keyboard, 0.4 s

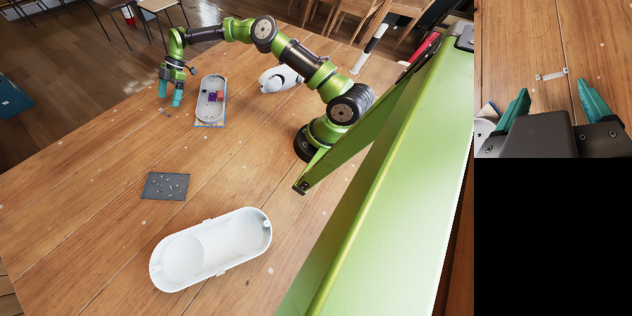R -288 468 533, -37 80 -47, -78 0 62, 77. Camera 527, 0 88 47, 100 0 0

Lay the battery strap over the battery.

> a2 f4 s2 q1
